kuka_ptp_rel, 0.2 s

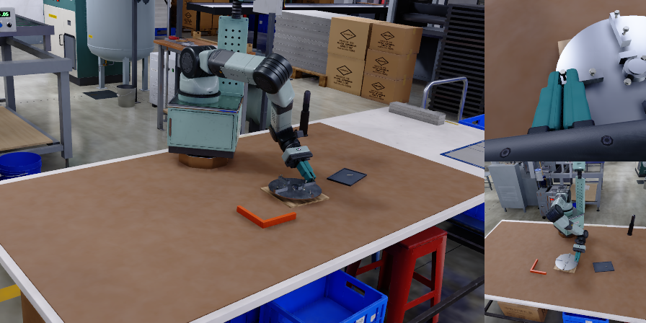R joints -44 81 38 125 -151 94 -27, 190 403 44, 68 52 -53, 61 -79 1, 6. Camera 1976 261 739, -94 -5 -35, -8 99 7

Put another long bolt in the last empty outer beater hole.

PTP_REL {A1 -0.01, A2 0.05, A3 -0.03, A4 -0.04, A5 -0.04, A6 -0.02, A7 0.01}
GRIP(20.2)
